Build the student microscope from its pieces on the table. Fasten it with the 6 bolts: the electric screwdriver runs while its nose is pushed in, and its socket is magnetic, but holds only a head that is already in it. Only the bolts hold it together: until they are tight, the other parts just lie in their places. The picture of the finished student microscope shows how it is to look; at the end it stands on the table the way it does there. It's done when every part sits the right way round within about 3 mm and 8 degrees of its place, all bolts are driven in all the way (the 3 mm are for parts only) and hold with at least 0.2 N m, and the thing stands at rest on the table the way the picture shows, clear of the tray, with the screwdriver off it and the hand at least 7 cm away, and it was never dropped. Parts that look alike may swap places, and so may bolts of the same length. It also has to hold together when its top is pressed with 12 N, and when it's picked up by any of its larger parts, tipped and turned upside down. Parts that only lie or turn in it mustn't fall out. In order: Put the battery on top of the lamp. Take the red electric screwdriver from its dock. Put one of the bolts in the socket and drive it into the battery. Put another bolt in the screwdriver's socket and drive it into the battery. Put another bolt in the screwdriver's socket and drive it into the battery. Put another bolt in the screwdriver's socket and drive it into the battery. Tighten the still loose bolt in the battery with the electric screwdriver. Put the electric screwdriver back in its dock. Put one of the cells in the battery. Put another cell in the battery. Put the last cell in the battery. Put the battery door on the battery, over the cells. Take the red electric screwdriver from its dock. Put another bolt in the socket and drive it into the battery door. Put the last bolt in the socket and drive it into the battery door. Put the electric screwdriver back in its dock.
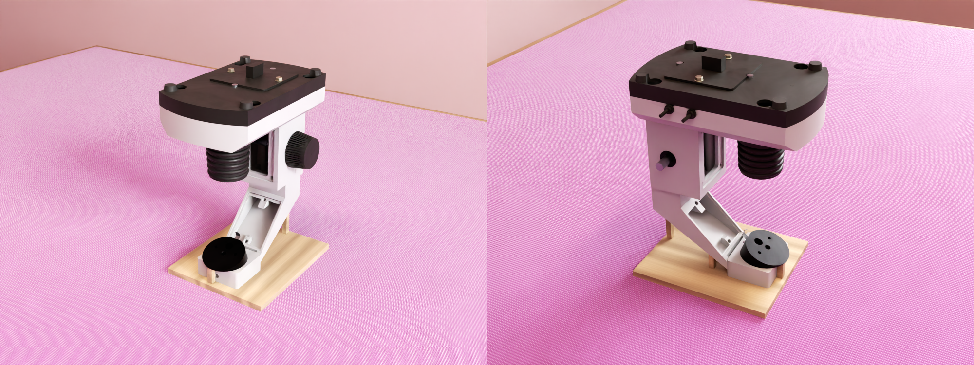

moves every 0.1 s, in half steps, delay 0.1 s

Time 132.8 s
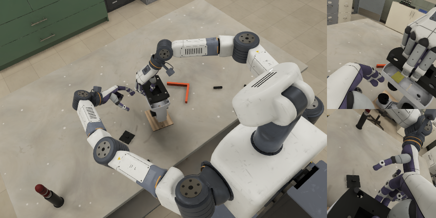C555 R470731440500600500408500462021t515529624i523565625m506565624r489543556l478542551e573679448 L448739433579560486484498401079t515500624i524407626m507406625r490460566l478461559e446701347

R500504500
R500514500
R500524500500502497500e496504499
R501528499 Le500500500
R500528500
R500524500
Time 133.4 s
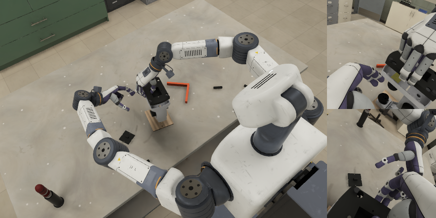C555 R470735440501600500407501463021t515529624i523565625m506565624r489543556l478542551e572679447 L448739433579560486484498401079t515500624i524407626m507406625r490460566l478461559e446701347

R501528499
R500520500
R499516501
R500510500499502499500m500493498
R501506499
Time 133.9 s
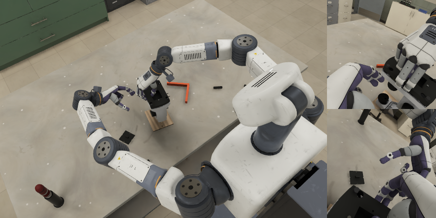C555 R470741440501600500407501463021t515529624i523565625m506565624r489543556l478542551e572682447 L448739433579560486484498401079t515500624i524407626m507406625r490460566l478461559e446701347

hold
R500502500m499492497
hold
hold
hold
